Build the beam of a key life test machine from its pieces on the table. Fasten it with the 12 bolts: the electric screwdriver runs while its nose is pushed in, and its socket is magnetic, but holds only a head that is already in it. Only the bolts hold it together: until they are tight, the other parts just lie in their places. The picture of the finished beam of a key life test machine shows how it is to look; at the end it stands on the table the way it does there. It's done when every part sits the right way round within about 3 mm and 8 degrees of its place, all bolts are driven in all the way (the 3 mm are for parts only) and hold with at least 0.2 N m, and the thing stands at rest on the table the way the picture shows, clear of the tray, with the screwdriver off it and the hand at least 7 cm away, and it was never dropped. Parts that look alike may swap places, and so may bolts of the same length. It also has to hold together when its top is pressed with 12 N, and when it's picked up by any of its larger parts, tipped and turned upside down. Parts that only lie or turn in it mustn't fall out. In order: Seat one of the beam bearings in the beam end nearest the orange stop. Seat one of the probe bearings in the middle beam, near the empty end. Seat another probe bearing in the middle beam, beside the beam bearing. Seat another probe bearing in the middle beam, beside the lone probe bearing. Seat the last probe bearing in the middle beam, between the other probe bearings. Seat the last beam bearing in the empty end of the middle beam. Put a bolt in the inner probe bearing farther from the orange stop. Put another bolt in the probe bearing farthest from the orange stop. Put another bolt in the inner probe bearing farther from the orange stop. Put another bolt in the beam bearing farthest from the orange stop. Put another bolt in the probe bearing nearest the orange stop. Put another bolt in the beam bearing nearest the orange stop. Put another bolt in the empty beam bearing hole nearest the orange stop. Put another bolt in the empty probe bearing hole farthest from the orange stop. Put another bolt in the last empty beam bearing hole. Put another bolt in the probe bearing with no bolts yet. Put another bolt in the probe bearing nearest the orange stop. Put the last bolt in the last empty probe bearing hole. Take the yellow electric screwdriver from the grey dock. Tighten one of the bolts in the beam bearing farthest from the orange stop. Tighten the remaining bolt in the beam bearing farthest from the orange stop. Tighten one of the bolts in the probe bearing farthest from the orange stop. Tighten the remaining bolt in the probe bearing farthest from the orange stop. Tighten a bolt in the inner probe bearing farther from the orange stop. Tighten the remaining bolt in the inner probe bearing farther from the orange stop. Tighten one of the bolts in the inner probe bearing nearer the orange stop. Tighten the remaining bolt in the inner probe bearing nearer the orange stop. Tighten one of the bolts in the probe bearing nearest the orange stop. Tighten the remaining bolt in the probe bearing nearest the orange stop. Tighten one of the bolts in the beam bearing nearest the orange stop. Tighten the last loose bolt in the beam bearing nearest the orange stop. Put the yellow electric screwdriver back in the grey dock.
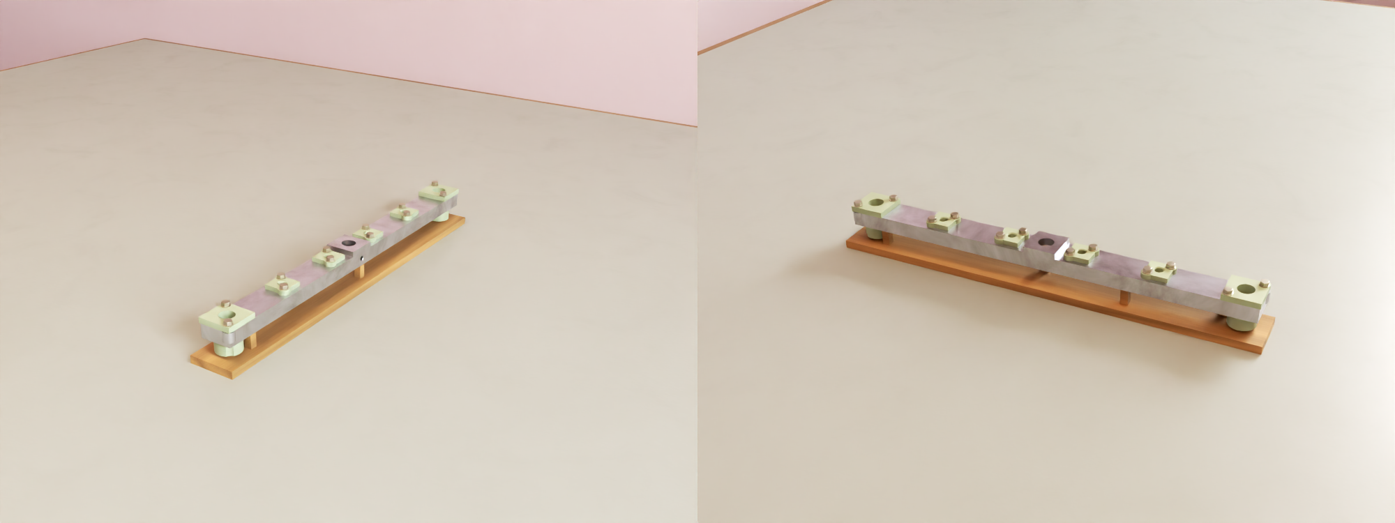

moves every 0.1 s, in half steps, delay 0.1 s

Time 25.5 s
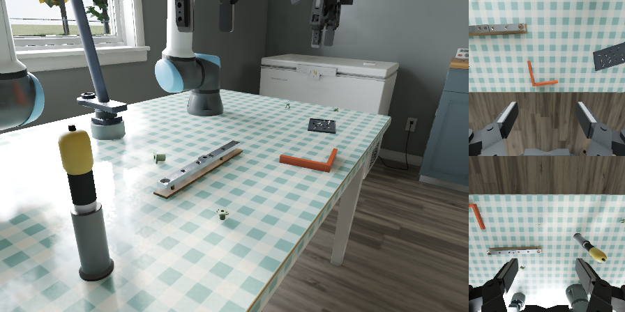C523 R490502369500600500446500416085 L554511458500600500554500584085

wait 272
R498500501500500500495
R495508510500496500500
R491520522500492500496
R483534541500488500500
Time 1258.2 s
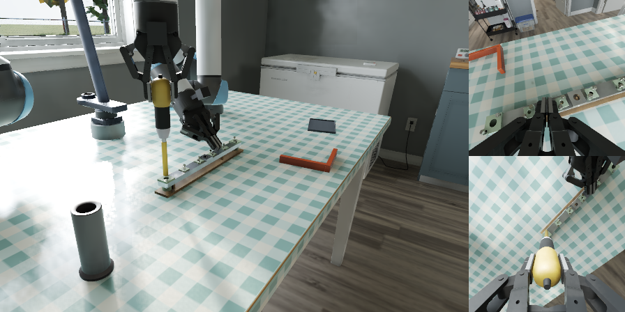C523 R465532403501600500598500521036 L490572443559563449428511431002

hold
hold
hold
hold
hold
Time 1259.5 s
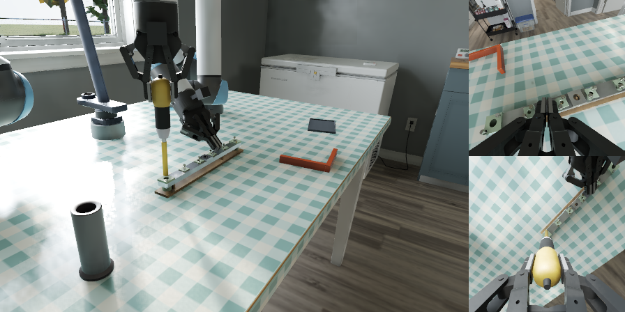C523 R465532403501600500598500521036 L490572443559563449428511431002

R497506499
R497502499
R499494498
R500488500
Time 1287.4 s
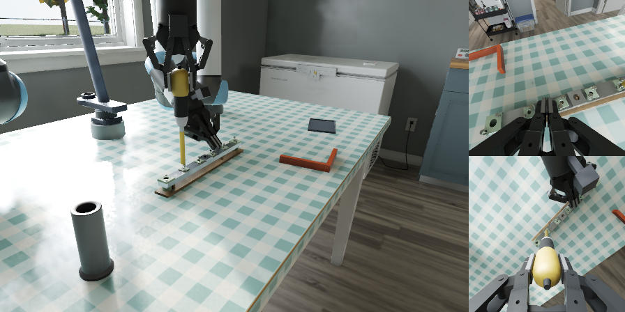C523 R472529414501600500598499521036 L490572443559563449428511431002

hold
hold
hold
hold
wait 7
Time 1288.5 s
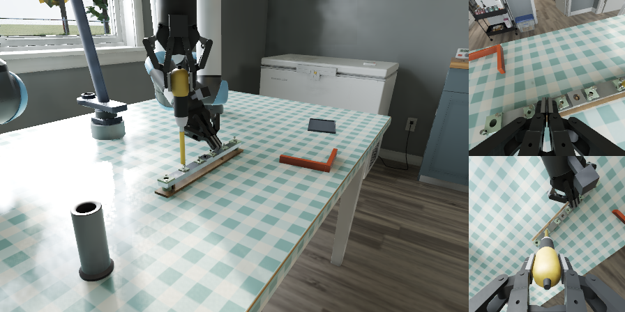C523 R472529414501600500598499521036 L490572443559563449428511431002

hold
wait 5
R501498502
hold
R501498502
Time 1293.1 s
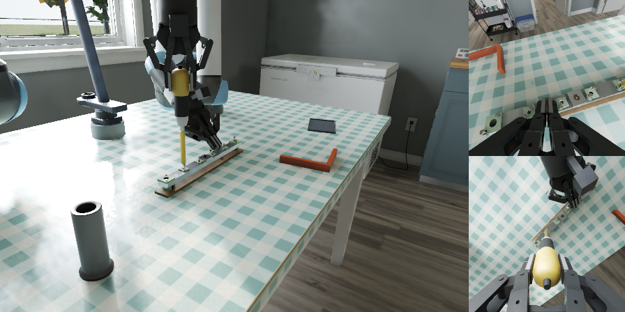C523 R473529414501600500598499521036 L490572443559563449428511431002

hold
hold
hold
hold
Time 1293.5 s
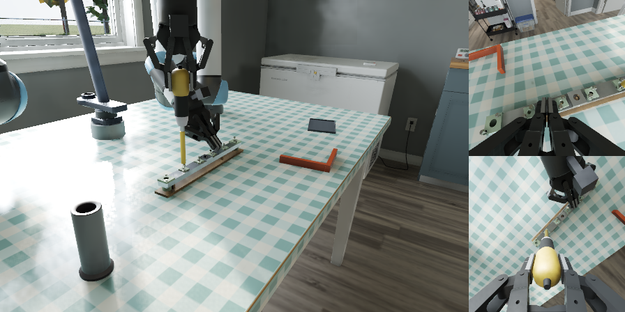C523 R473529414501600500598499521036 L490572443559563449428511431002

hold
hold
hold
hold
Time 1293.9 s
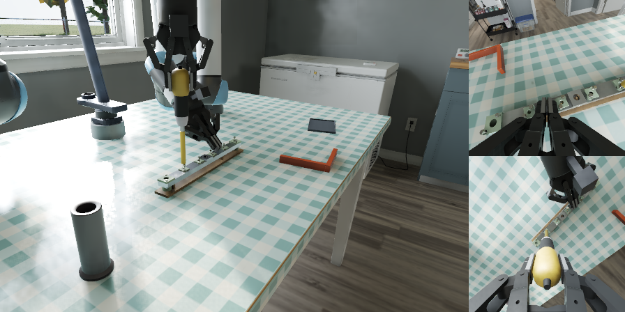C523 R473529414501600500598499521036 L490572443559563449428511431002

hold
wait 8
R500502500
R500506500
R500508500
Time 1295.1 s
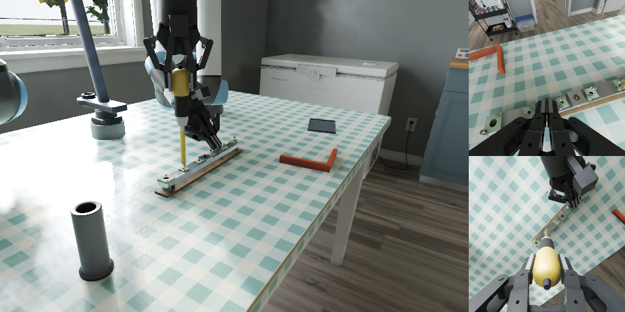C523 R473529414501600500598499521036 L490572443559563449428511431002

R500510500
hold
hold
R500508500
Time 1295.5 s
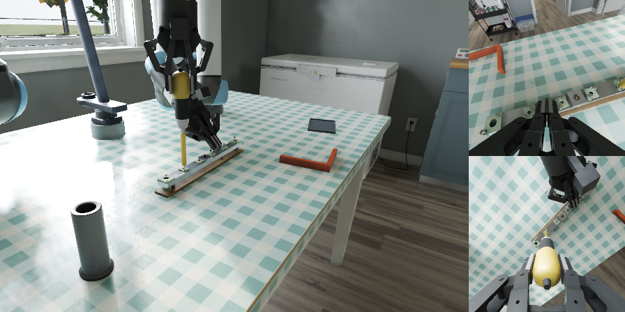C523 R473530414501600500598499521036 L490572443559563449428511431002

R500508500
hold
R498508501
hold
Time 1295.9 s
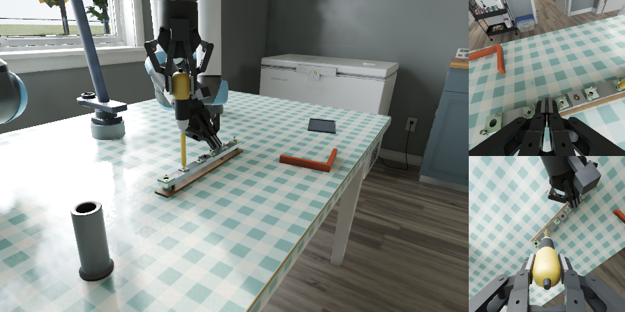C523 R473531414501600500598499521036 L490572443559563449428511431002

R499508498
hold
hold
R498510501
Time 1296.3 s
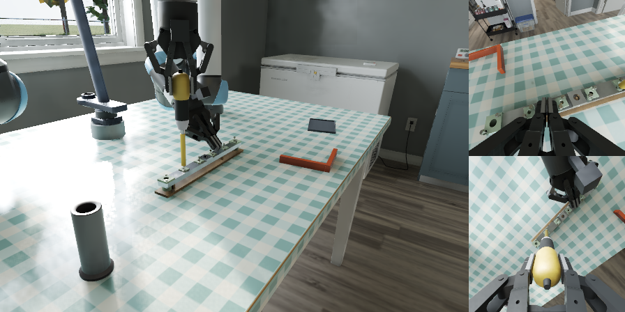C523 R473531414501600500598499521036 L490572443559563449428511431002

hold
hold
hold
hold
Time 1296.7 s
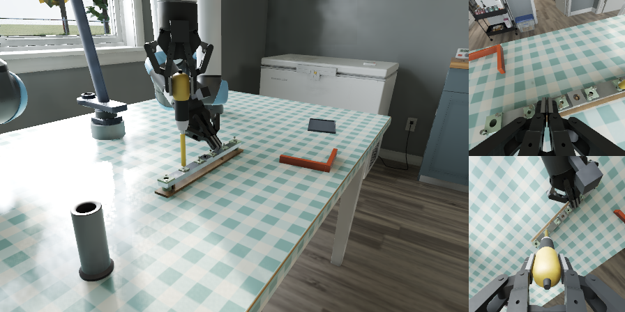C523 R473531414501600500598499521036 L490572443559563449428511431002

R500510500
hold
hold
hold
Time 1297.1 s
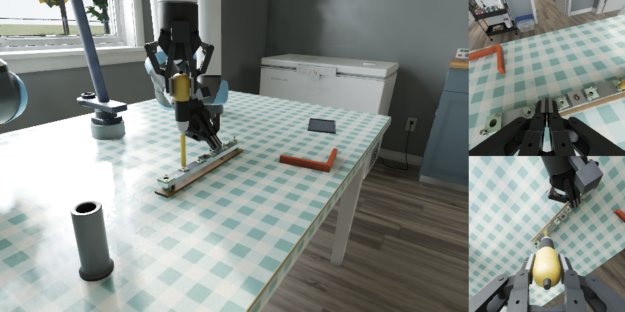C523 R473531414501600500598500521036 L490572443559563449428511431002

R497510499
hold
hold
R500510500
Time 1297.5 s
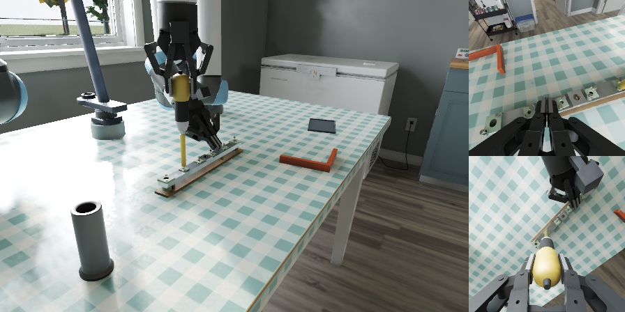C523 R473531414501600500598499521036 L490572443559563449428511431002

hold
hold
R498510501
hold
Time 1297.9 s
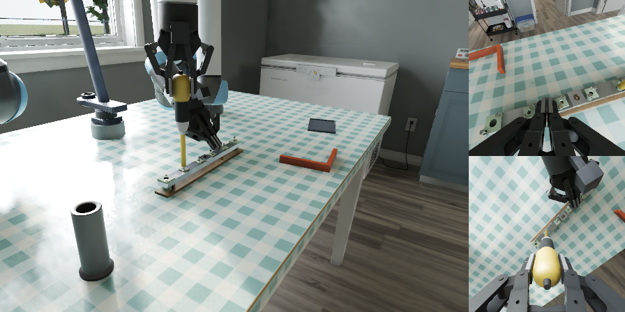C523 R473532414501600500598499521036 L490572443559563449428511431002

hold
hold
hold
R500510500
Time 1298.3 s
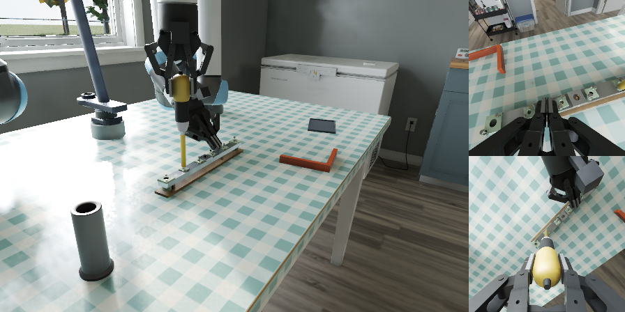C523 R473532414501600500598499521036 L490572443559563449428511431002

hold
hold
hold
R497510499
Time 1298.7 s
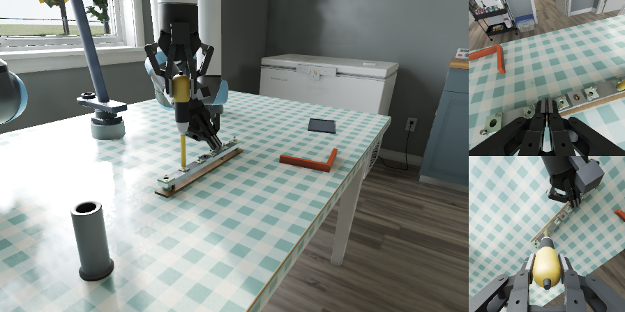C523 R473532414501600500598499521036 L490572443559563449428511431002

hold
hold
R500510500
hold
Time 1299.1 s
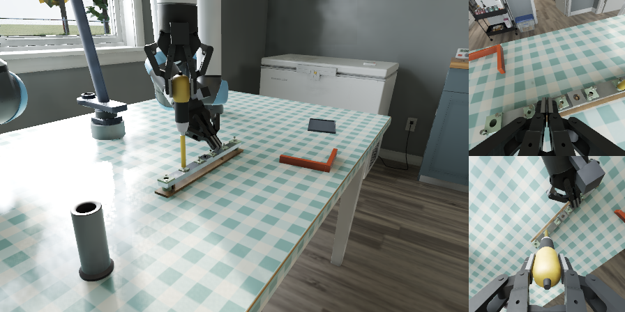C523 R473532414501600500598499521036 L490572443559563449428511431002

hold
hold
hold
hold
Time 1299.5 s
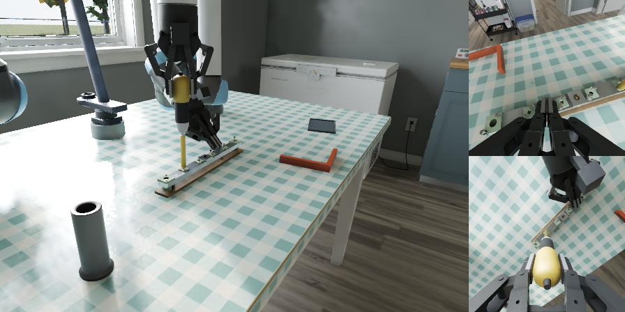C523 R473532414501600500598499522036 L490572443559563449428511431002

hold
R500510500
hold
hold
hold
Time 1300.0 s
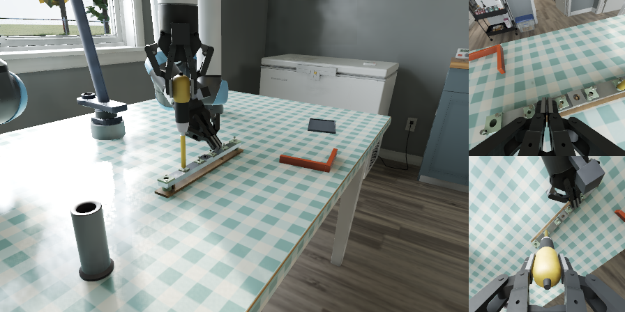C523 R473532414501600500598499521036 L490572443559563449428511431002

hold
hold
hold
hold
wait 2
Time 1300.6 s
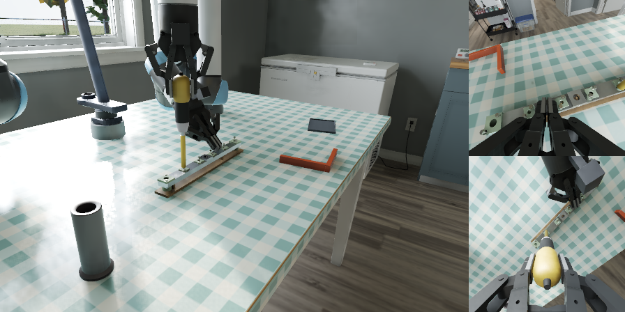C523 R473532414501600500598499521036 L490572443559563449428511431002

hold
hold
hold
hold
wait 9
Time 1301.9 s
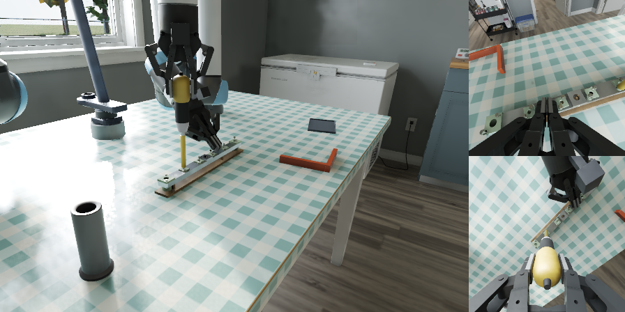C523 R473532414501600500598499521036 L490572443559563449428511431002

hold
hold
hold
hold
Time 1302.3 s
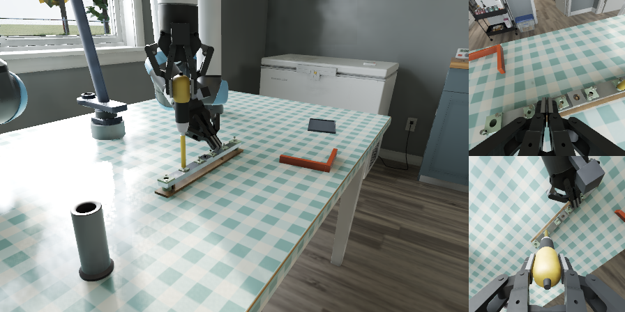C523 R473532414501600500598499521036 L490572443559563449428511431002

hold
hold
hold
hold
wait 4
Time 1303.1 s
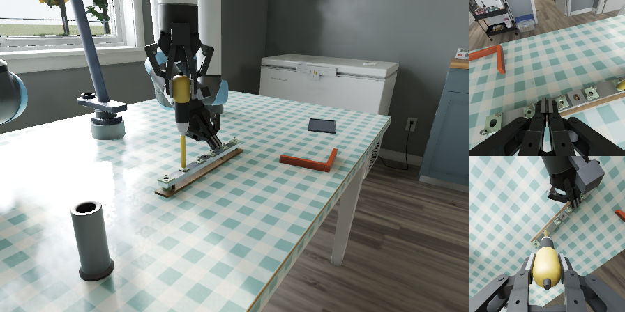C523 R473532414501600500598499521036 L490572443559563449428511431002

hold
hold
hold
hold
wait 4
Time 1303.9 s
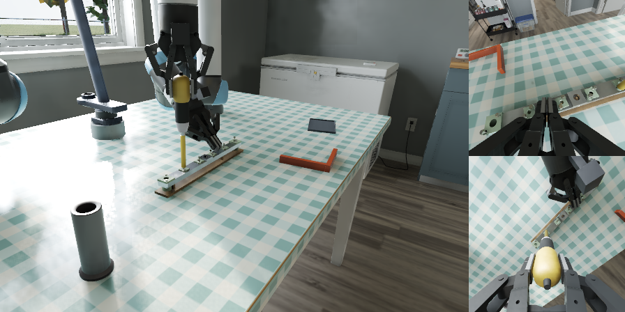C523 R473532414501600500598499521036 L490572443559563449428511431002

hold
hold
hold
hold
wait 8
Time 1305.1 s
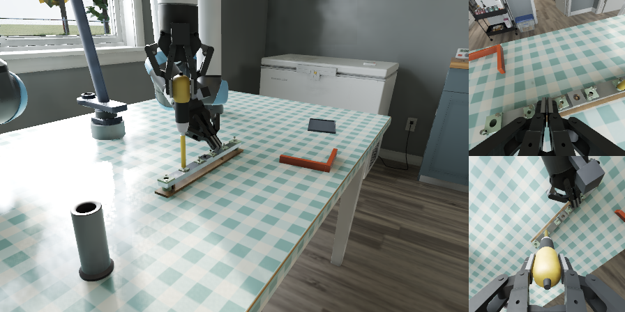C523 R473532414501600500598499521036 L490572443559563449428511431002

hold
hold
hold
hold
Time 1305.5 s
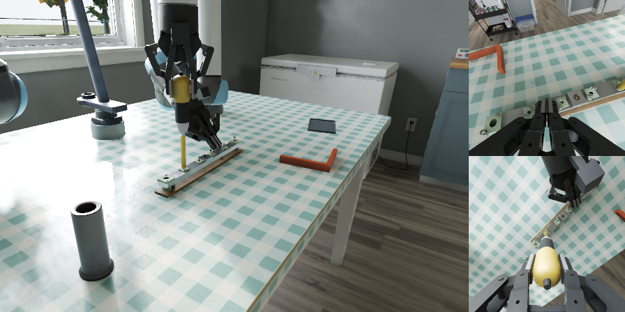C523 R473532414501600500598499521036 L490572443559563449428511431002

hold
hold
hold
hold
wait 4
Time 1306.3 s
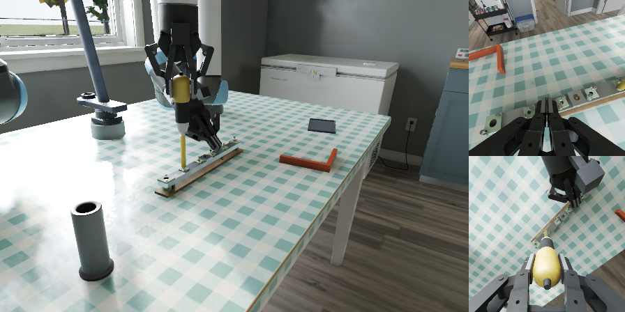C523 R473532414501600500598499521036 L490572443559563449428511431002

hold
hold
hold
hold
hold
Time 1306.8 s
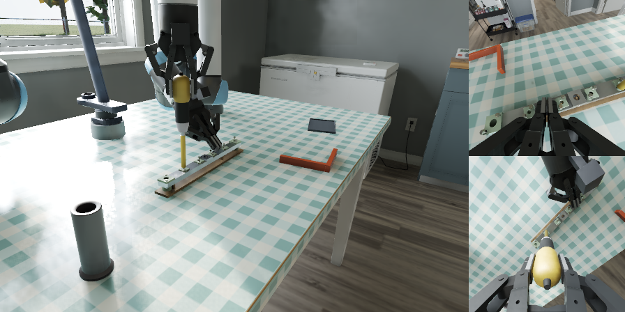C523 R473532414501600500598499521036 L490572443559563449428511431002

hold
hold
hold
hold
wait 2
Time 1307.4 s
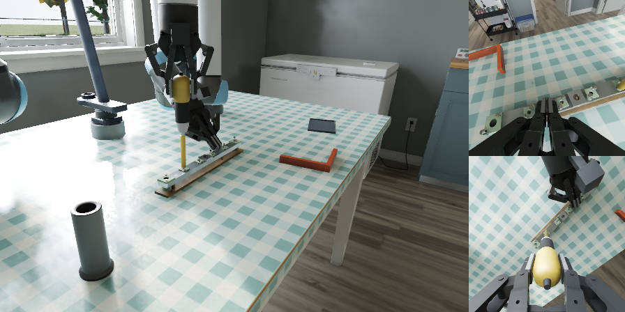C523 R473532414501600500598499521036 L490572443559563449428511431002

hold
hold
hold
hold
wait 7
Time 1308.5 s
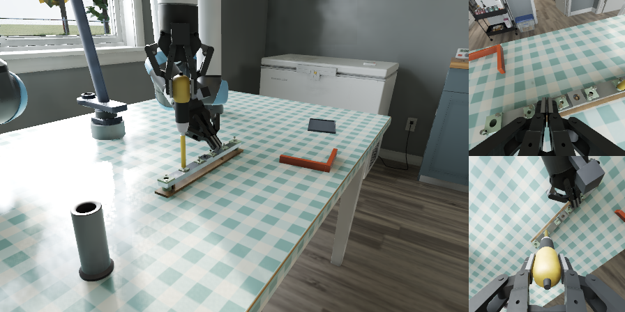C523 R473532414501600500598499521036 L490572443559563449428511431002

hold
hold
hold
hold
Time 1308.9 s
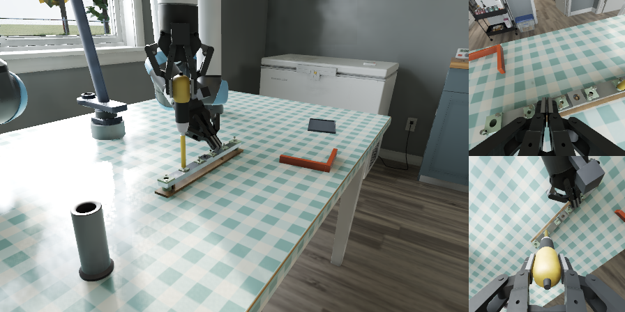C523 R473532414501600500598499521036 L490572443559563449428511431002

hold
hold
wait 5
R498506501
R498500501
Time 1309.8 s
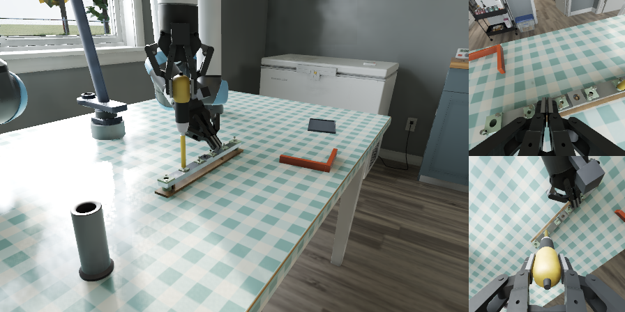C523 R473532414501600500598499521036 L490572443559563449428511431002

R498492501
R503484505
R509476511
R519476519500500500500
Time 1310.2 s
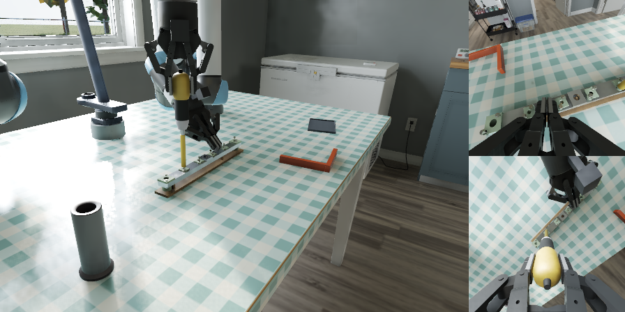C523 R473530415501600499598499521036 L490572443559563449428511431002

R530486529
R534496531
R528502525
R516506514
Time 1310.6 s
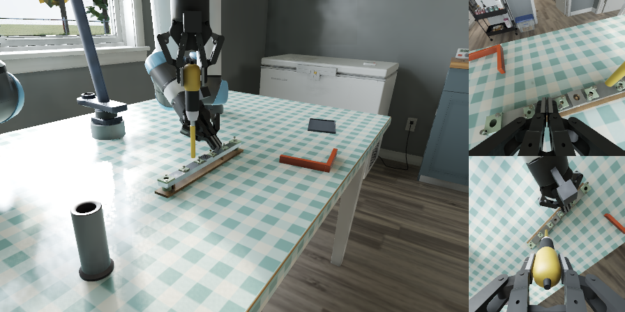C523 R479527420501600499598500521036 L490572443559563449428511431002

R506506506
R500504500
hold
R500498500
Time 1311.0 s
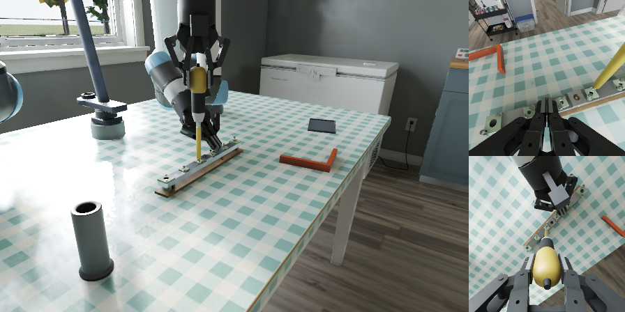C523 R481529422501600499598499521036 L490572443559563449428511431002

hold
hold
hold
hold
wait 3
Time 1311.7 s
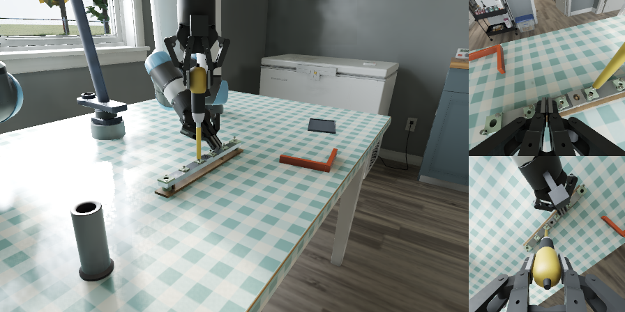C523 R481529422501600499598499521036 L490572443559563449428511431002

hold
hold
hold
hold
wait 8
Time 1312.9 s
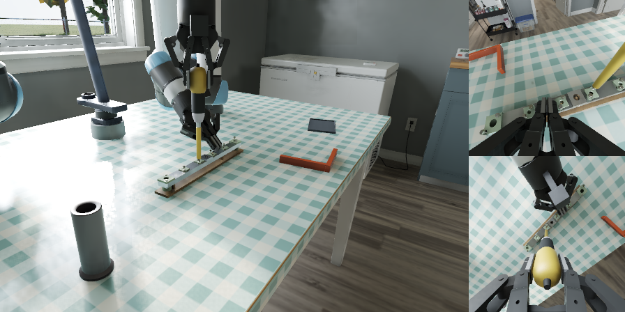C523 R481529422501600499598499521036 L490572443559563449428511431002

hold
hold
hold
hold
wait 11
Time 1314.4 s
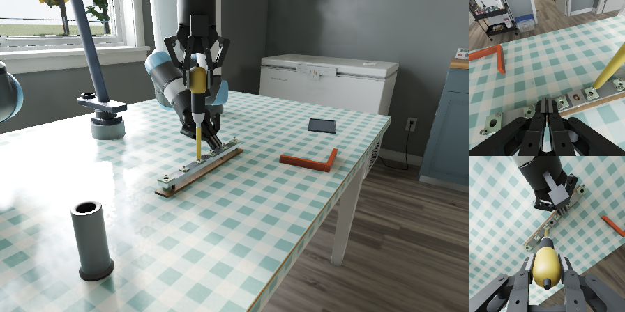C523 R481529422501600499598499521036 L490572443559563449428511431002

hold
hold
hold
hold
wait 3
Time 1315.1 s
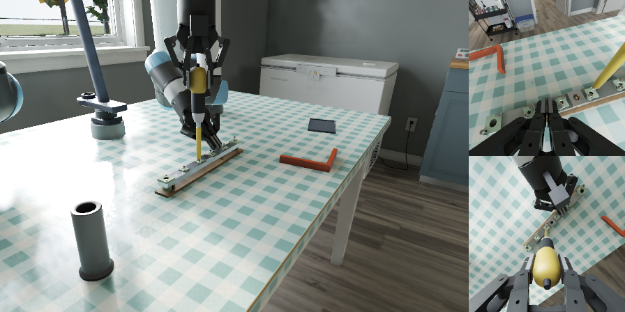C523 R481529422501600499598499521036 L490572443559563449428511431002

hold
hold
hold
hold
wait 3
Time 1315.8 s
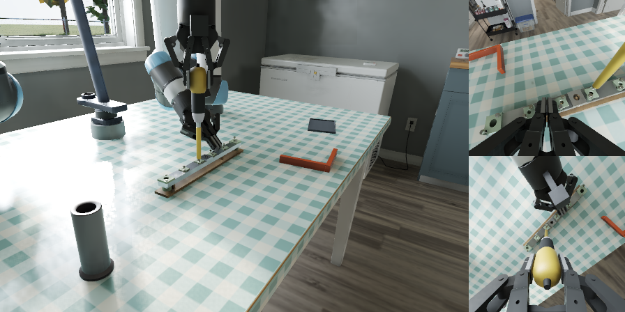C523 R481529422501600499598499521036 L490572443559563449428511431002

hold
hold
hold
hold
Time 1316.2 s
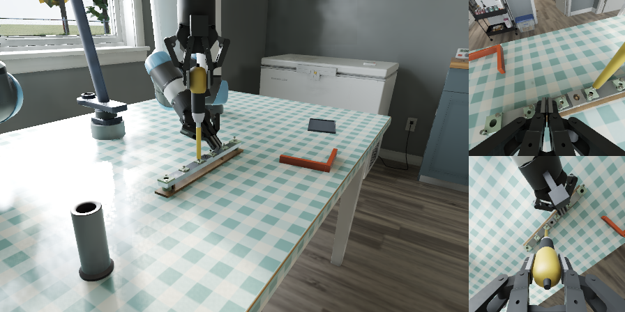C523 R481529422501600499598499521036 L490572443559563449428511431002

hold
hold
hold
hold
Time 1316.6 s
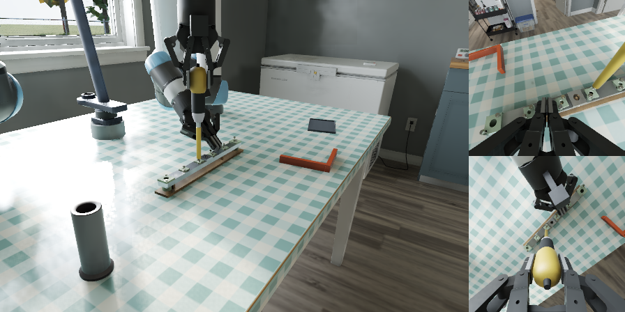C523 R481529422501600499598499521036 L490572443559563449428511431002

hold
hold
hold
hold
